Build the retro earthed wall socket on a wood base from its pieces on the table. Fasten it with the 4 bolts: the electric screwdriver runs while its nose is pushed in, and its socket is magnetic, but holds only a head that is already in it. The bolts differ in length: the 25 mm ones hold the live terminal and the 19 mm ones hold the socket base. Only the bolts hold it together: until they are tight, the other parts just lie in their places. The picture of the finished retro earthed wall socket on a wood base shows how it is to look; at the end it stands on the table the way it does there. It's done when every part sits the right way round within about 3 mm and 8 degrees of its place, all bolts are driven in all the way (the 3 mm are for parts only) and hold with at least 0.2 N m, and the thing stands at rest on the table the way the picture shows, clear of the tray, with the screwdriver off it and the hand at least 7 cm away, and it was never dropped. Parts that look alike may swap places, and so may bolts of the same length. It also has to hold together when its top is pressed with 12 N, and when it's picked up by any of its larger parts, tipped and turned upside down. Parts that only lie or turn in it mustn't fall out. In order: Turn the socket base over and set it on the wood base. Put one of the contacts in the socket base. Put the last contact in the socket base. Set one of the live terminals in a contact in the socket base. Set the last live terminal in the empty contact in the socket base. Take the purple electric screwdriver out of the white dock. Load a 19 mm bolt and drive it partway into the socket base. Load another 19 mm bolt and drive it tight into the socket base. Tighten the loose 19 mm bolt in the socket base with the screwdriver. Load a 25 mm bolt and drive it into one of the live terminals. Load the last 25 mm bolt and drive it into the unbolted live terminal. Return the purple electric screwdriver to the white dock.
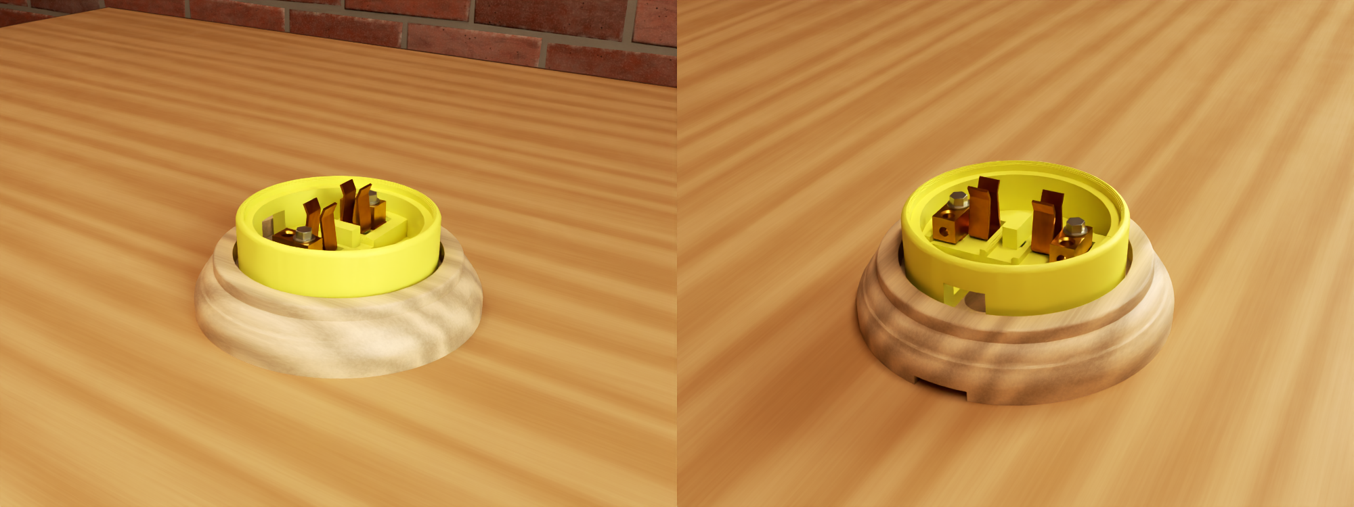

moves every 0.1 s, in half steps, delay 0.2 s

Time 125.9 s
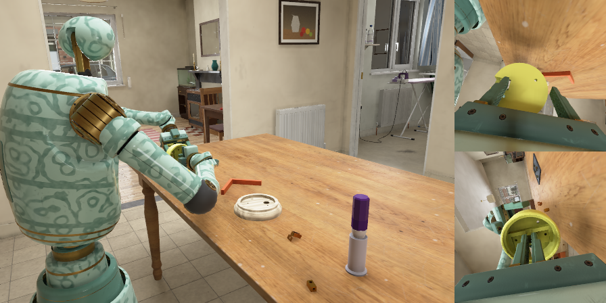C515 R450590573451513586507599489008e479584454 L451590580541560431585501552084e358549628

L472464544502502502500
L464472556513508502500
R502498498502500498500 L458482567527514501500
R509496486500498490500 L451494583541522502500
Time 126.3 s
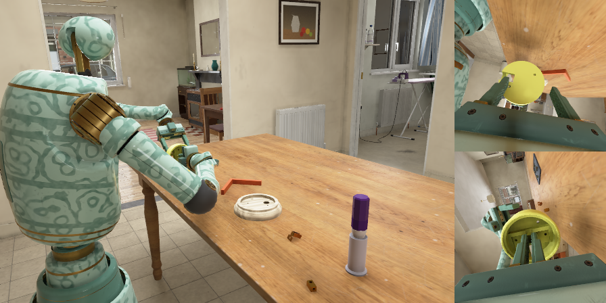C515 R450590573451513586507599489008e479584454 L445584590539563433586500550084e352544628

R521492473502496477500 L447504594552528504500
R539486460503488453500 L445512601556532507500
R553482449504480430500 L441514601557536509500
R563484439506472417500 L439514604557538511500
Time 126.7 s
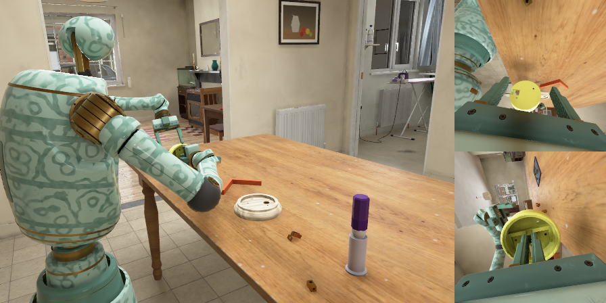C515 R453589569451518585519598490008e482581451 L436584605529580448593489535084e349540629

R568490433506466415500 L441512603556538513500
R568496431504460418500 L442514599552538516500
R568498433502454420500 L447514592546536517500
R569500435501448422500 L459512571536528515500
